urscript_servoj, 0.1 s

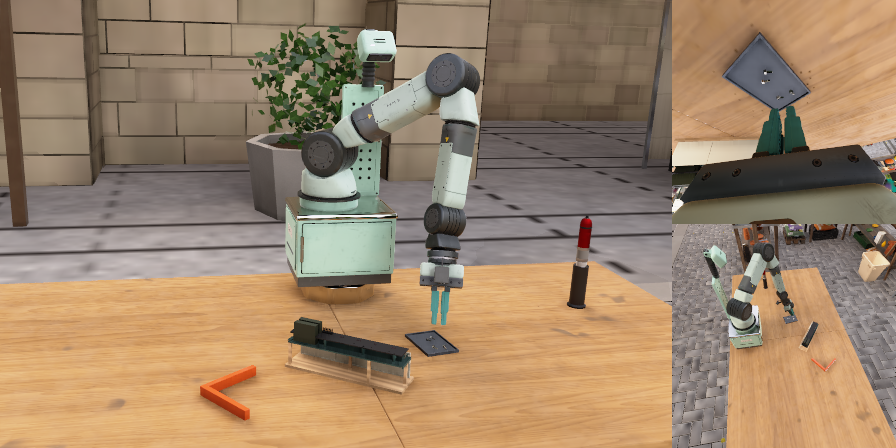R joints -55 52 -22 127 24 -9 39, 376 151 67, 38 -13 -92, 35 94 1, 9. Camera 1820 -398 693, -94 20 -26, 20 98 3
servoj([-0.9572, 0.9040, -0.3787, 2.2186, 0.4249, -0.1563, 0.6727])
rq_move(229)

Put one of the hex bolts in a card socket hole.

servoj([-1.0158, 0.9436, -0.3984, 2.2674, 0.4079, -0.3290, 0.6520])
